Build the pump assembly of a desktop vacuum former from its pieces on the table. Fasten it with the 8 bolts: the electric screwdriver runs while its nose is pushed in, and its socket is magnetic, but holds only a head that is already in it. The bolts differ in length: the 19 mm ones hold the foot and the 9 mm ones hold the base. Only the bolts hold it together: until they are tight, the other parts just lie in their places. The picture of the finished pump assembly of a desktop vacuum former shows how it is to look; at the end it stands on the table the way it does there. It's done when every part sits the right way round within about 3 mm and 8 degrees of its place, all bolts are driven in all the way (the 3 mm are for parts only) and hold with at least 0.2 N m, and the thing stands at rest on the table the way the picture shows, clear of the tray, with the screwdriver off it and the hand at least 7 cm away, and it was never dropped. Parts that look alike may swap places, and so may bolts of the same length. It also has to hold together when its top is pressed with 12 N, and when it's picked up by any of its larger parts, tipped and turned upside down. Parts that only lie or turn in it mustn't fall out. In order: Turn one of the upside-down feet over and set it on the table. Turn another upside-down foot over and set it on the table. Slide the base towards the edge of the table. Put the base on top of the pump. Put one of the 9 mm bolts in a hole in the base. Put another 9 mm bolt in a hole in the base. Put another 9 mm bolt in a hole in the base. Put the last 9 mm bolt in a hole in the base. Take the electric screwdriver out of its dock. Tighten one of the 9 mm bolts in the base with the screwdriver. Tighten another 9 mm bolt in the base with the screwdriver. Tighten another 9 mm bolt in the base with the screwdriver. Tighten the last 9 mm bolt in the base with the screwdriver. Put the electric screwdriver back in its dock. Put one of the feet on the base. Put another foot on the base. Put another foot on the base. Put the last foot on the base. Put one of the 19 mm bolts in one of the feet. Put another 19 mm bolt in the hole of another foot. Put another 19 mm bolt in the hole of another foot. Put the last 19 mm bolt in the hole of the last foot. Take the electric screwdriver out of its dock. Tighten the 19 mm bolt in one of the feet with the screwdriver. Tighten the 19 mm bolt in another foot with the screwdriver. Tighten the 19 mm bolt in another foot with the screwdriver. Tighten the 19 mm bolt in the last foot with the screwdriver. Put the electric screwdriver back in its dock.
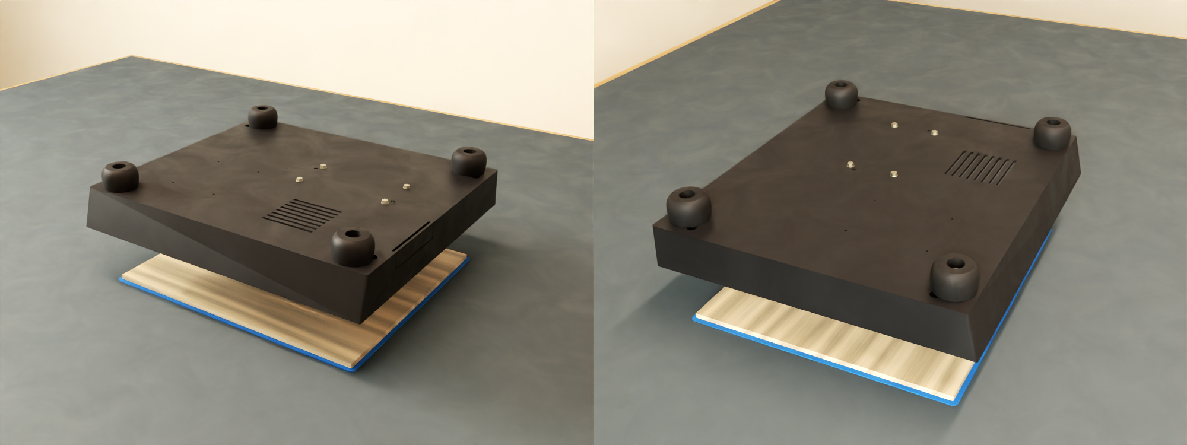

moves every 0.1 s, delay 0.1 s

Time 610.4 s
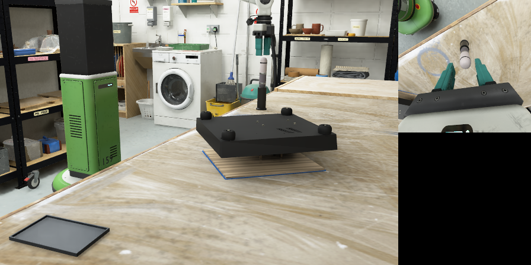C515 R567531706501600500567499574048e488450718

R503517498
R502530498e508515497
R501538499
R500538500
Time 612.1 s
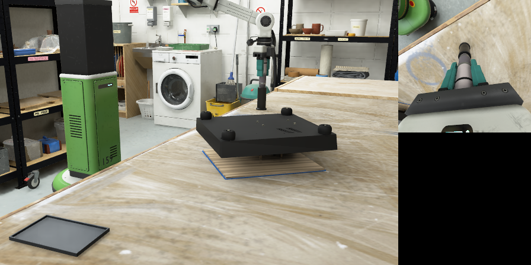C515 R568553705500600500567500574031e492464715

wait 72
R501497501
R501490501
R501479501
R500465499e497478505
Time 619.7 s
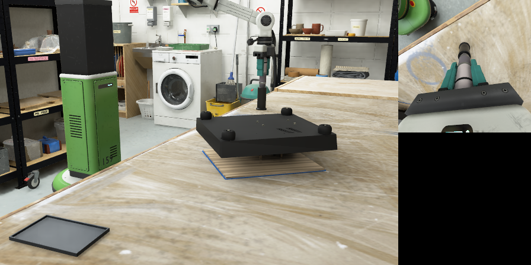C515 R568552705500600500567500574031e492463716

R500454499
R500446498
R497444497498501499500e489469506
R490448496495505495500
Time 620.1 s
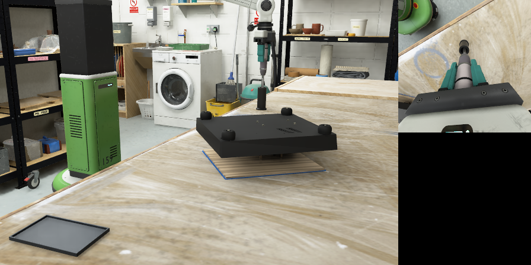C515 R568531704501600500567500574031e488449719

R483460496490511491500
R478477494485519488500
R478494492483525488500e455524496
R481503491482528489500
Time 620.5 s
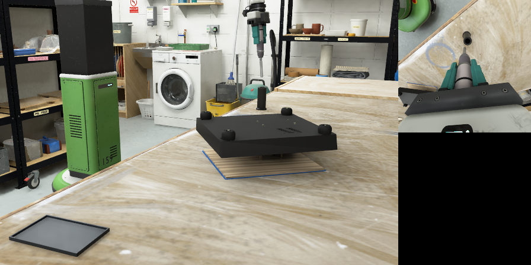C515 R561518702512598483581500559031e470452719

R486507489482530491500
R492511485482532494500
R497512480483533496500e523523496
R502513473483534498500
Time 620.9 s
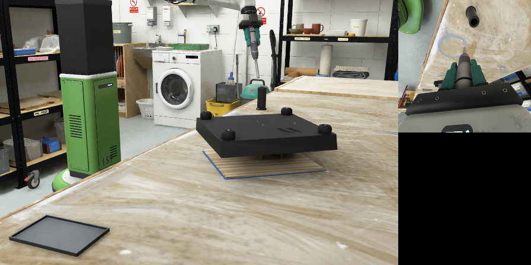C515 R556521697508588453598501518031e471464716

R505512466485535500500
R507511458488536502500e553511494
R507510450491536503500
R507508442494535503500e558506487
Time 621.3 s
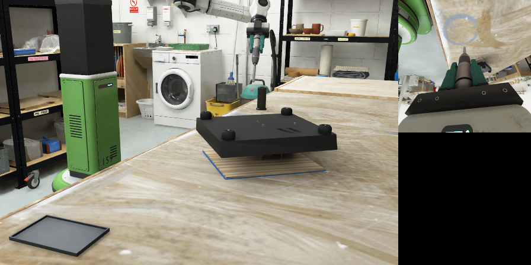C515 R558527681478576439594500467031e492470713

R506507435496535502500
R503505431498534501500e558504479
R500503428499533500500
R494500425501533498500e556501470
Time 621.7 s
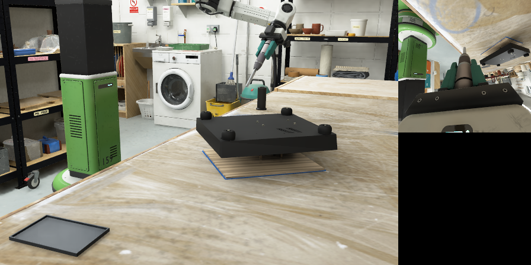C515 R560530657451573452571500429031e510472707

R488498421502533497500
R481494419502532495500e555498460
R475492419501531493500
R472490421501531491500e553495446
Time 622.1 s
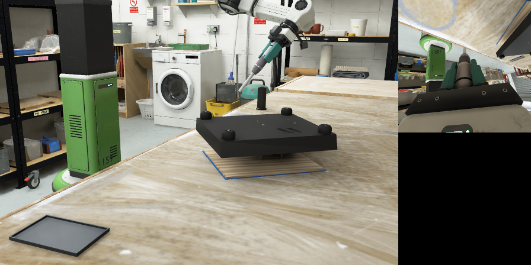C515 R554529620438577485524501403031e539472688

R468490423500531489500
R462490428498531488500e545493432
R457490433497531487500
R455489439495530487500
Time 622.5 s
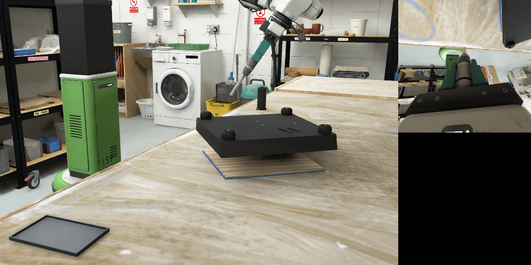C515 R542526592449585509483500401031e555470667

R454488444493530487500e525490422
R453488448491530487500
R453488452489531487500
R454489457488531488500e502486425
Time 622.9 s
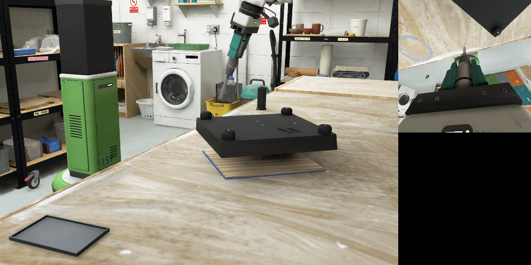C515 R520521565477596518437500422031e567465626

R458491463487531489500
R464494469487530492500
R473497477489526495500
R485501487493518497500
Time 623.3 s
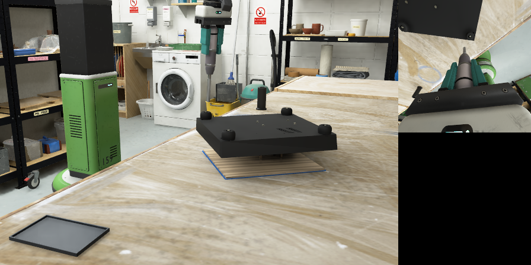C515 R504518550497600506410500457031e565461603

R494502495497510499500
R499501499
R500500500
hold
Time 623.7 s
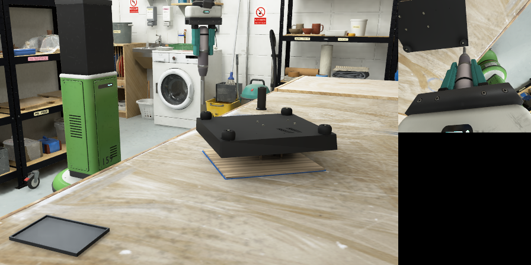C515 R501519548499600502405500469031e564461601

R500499500500500500500
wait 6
R501500499
R503503495
R505506492
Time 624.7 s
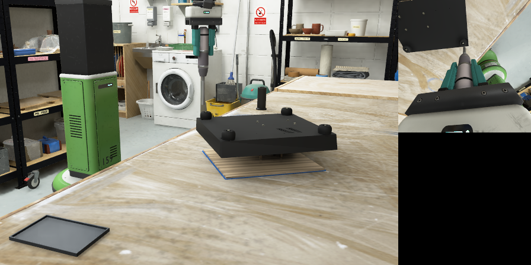C515 R501520548499600502405500469031e564461601

R505508492
R504508494
R502505497
R500503499
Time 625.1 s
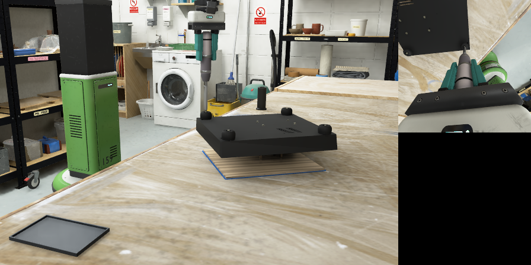C515 R503523545499600502405500469031e564463600

hold
R500501500
hold
hold
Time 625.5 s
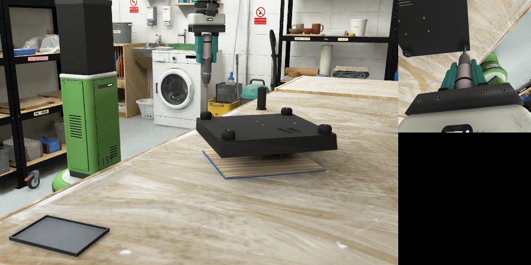C515 R503524544499600502405500469031e563463600

hold
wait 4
R500500500
R500501501
R500501501
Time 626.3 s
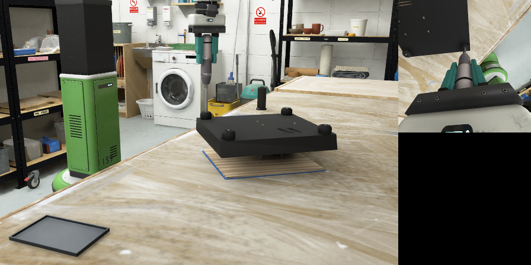C515 R503525544499600502405500469031e563464601

hold
R500502500
R500503500
R500503500
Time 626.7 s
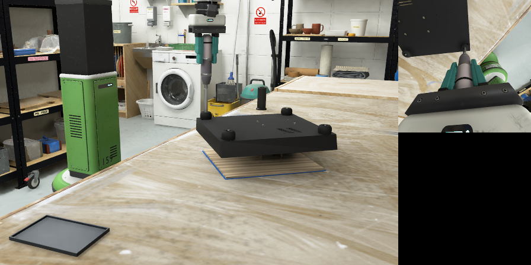C515 R503525545499600502405500469031e563464601

R500503500
R500503500
R500503500
R500503500
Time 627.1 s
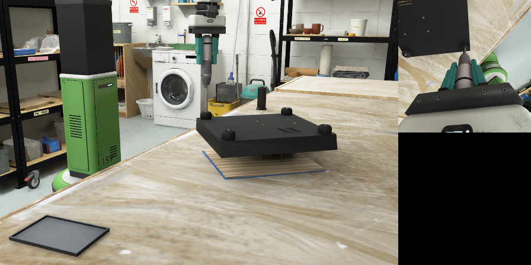C515 R503525544499600502405500469031e563464601

R500503501
hold
R499503501
hold
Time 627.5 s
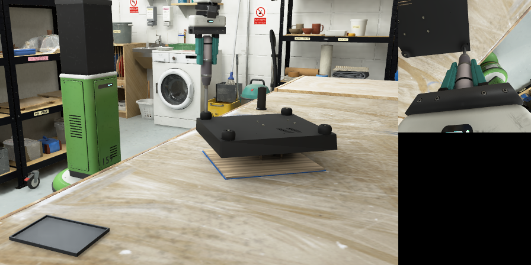C515 R503525545499600501405500469031e563464601

hold
R499503500
R499503499
R500503499
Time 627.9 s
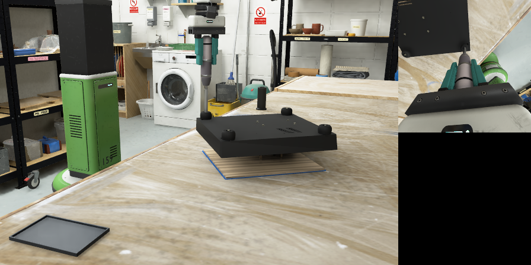C515 R503526544500600502405500469031e563464600

hold
R501503500
R500503501
hold
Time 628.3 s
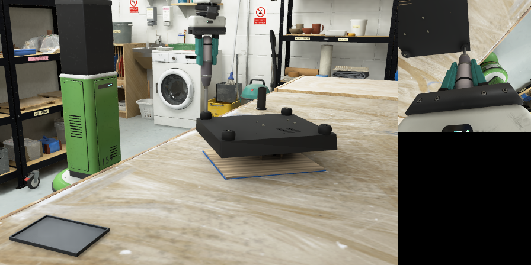C515 R503526544499600502405500469031e563464601

hold
hold
R499503500
hold
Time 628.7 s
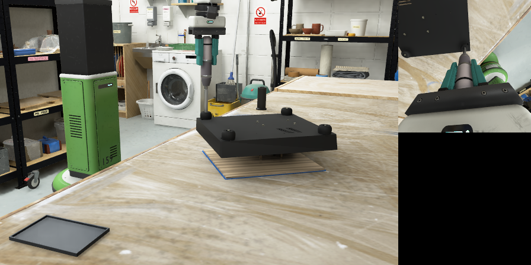C515 R503526545499600502405500469031e563464601

hold
R500503501
hold
R500503500
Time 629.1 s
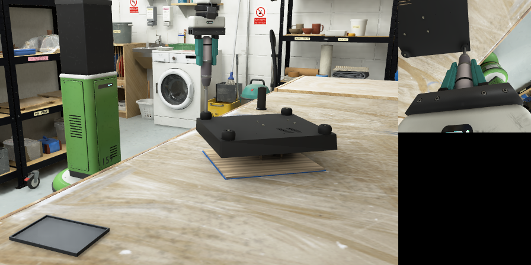C515 R503526545499600501405500469031e563464601

hold
hold
hold
hold
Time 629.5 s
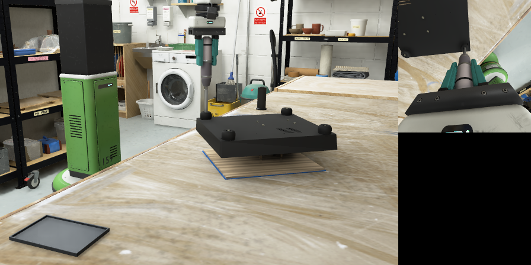C515 R503526545499600502405500469031e563464601

hold
hold
hold
hold
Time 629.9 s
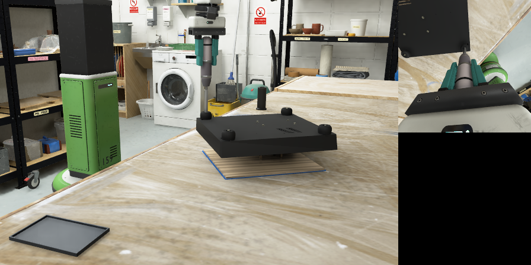C515 R503526545499600502405500469031e563464601

hold
hold
R499503500
hold
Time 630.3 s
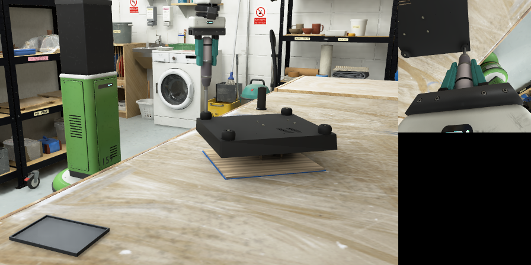C515 R503526545499600502405500469031e563464601

R500503501
hold
hold
R499503500
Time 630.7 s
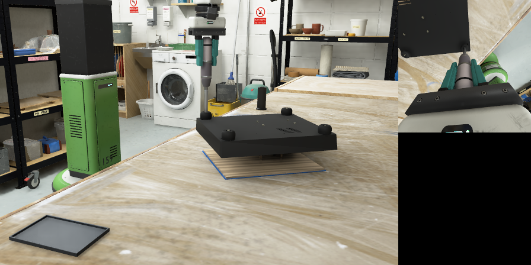C515 R503526545499600501405500469031e563465601

hold
R500503500
R500503500
hold
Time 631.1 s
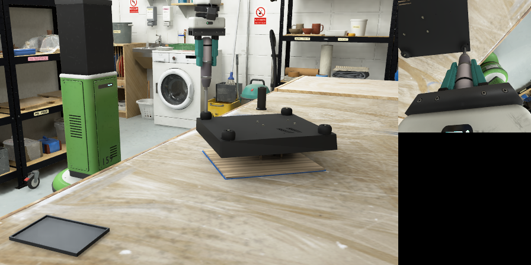C515 R503526545499600502405500469031e563465601

hold
R500503500
hold
hold
